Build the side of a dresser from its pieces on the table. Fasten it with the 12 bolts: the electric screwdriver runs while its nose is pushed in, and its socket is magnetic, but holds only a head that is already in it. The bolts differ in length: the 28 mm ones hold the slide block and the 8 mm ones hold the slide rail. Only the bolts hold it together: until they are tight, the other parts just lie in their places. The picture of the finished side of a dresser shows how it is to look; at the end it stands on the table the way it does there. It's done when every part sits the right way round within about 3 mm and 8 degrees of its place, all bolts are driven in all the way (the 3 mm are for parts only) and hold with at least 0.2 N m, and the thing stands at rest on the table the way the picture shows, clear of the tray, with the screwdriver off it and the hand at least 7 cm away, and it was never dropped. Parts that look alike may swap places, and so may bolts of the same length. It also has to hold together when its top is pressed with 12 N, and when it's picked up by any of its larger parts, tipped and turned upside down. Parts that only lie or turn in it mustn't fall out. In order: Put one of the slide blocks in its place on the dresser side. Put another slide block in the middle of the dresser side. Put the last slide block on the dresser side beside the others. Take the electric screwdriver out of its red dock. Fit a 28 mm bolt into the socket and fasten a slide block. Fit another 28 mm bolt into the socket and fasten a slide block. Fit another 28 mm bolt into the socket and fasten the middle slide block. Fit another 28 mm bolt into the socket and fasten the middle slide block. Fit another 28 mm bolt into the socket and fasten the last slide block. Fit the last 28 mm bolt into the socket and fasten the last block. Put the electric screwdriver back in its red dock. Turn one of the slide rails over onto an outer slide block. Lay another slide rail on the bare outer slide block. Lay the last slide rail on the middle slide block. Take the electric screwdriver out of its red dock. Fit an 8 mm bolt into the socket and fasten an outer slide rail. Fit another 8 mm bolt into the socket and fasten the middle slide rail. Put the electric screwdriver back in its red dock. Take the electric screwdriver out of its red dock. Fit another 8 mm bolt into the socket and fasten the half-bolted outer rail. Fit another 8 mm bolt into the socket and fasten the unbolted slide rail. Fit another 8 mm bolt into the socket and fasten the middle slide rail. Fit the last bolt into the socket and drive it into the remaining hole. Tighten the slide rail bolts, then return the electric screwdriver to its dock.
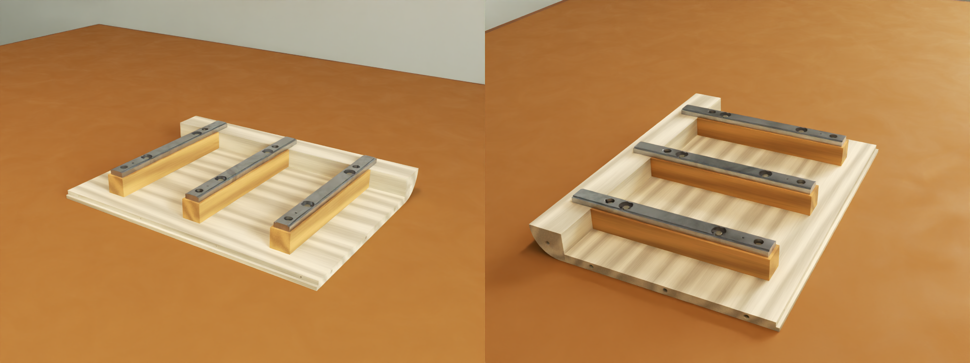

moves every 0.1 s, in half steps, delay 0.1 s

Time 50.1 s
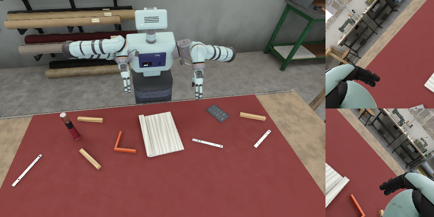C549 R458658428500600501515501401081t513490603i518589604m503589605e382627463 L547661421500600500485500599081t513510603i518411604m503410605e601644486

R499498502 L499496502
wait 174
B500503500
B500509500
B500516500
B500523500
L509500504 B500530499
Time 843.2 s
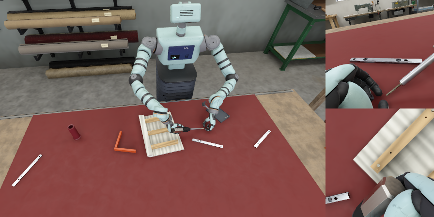C549 R533727406591538515464592486025t511519604i519558605m503554605e462681467 L576746422447582479464500593003t514472590i515449591m505464562e635711514

hold
hold
hold
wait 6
R495492502 L498492504
R489486500t504519495 L498484504
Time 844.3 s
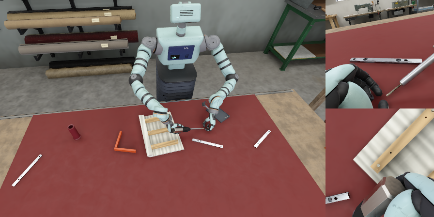C549 R533727406591538515464592486025t511519604i519558605m503554605e462681467 L576746422447582479464500593003t514472590i515449591m505464562e635711514

R482472496499498502500 L499474502502500496500
R475454493498494504500 L499464502502500490500
R470434493497488507500 L497458501505500485500
R471418496492480512500 L496458500511500476500e492464459
R476414496491474516500m500496499 L496456500513500471500
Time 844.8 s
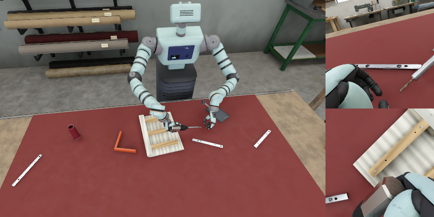C549 R528718404589542519461591483025t512519604i519558605m503554605e460676466 L576740422452586481463501593003t514472590i515449591m505464562e635708511

R477422496491470516500 L497458503513500466500
R480436500488470517500 L497460503514500465500
R478452501488470517500i497483494 L496460500514500465500
R477462503486470516500 L496460500513500466500
R478468505484470515500 L497462501513500471500
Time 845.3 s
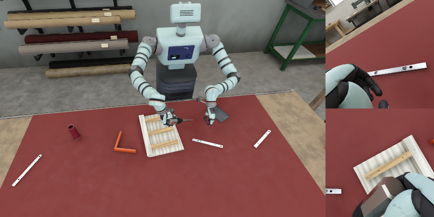C549 R521701403574557536455581463025t512519604i519558605m503554605e464663464 L576730422481598492463501593003t514472590i515449591m505464562e630698499

R479470508484468515500t502519495 L497468503511500476500
R482470511485468513500 L498478504507500484500
R484470515483470512500t501519495 L498486504504500491500
R484472517482470511500
R481474518482470510500t500519495
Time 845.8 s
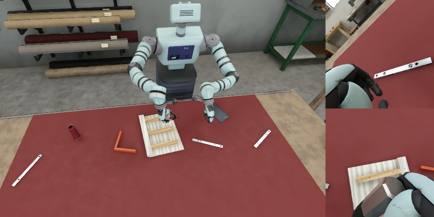C549 R514694405553572545459568439025t512519604i517558605m503553605e462658465 L575724422500600500464500593003t514472590i515449591m505464562e624692493

R480474520483470508500
R479474521481470507500i500483495
R479476523480470506500m501495498
R478480525480470504500
R474480528482470505500
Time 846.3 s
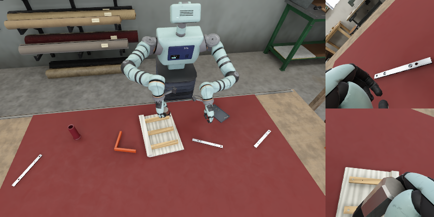C549 R508689410534584543475552418025t510519604i517558605m503554605e452657468 L575724422500600500464500593003t514472590i515449591m505464562e624692493

R472482529480470504500
R471484531481470503500
R469484530482470501500
R469484530480470500500
R466486531479470497500
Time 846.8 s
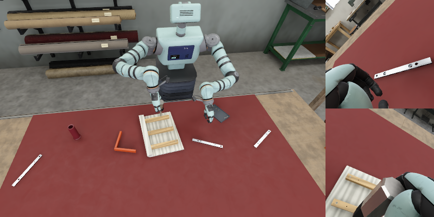C549 R500686417519592533499534406025t510519604i517558605m503554605e439659474 L575724422500600500464500593003t514472590i515449591m505464562e624692493

R464486532482470496500t503519495
R461488533482470496500
R459490532480470495500
R457490531481472494500
R459492532484472493500
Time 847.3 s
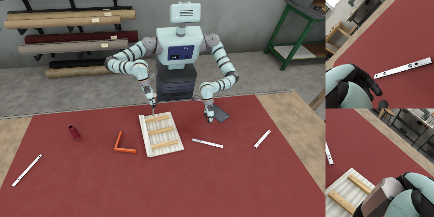C549 R489684424514597518527514405025t510519604i517558605m503554605e424663486 L575724422500600500464500593003t514472590i515449591m505464562e624692493

R463496527485474493500
R470502522489480495500
R481508513493486497500t504520495
R490510507
R497508503
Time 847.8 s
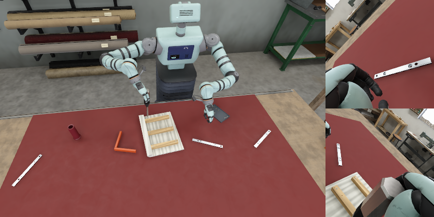C549 R480685430516598509547500412025t510519604i517558605m503554605e413665498 L575724422500600500464500593003t514472590i515449591m505464562e624692493

hold
L503496503
hold
hold
Ri500484495
hold
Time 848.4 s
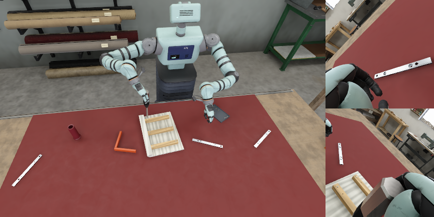C549 R480687430517598509547500412025t510518604i517558605m503554605e413666499 L575724422500600500464500593003t514472590i515449591m505464562e624692493

hold
hold
hold
hold
hold
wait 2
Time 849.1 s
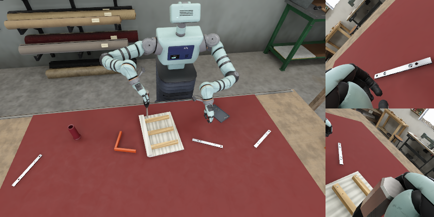C549 R480687430517598509547500412025t510519604i519558605m504554605e413666499 L575724422500600500464500593003t514472590i515449591m505464562e624692493

hold
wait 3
Rt504520495
hold
hold
hold
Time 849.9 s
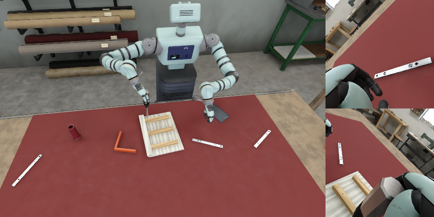C549 R480687430517598509547500412025t510519604i519558605m504554605e413666499 L575724422500600500464500593003t514472590i515449591m505464562e624692493

hold
hold
Rt504520494
hold
hold
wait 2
